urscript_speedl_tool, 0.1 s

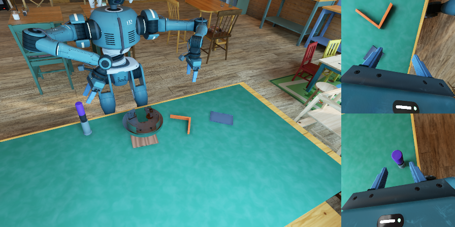R -386 637 821, -50 82 -29, -50 0 87, 60. L 160 623 1058, 0 100 0, -29 0 96, 81. Base. Camera 876, 4 66 75, 100 -6 0

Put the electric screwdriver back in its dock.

halt
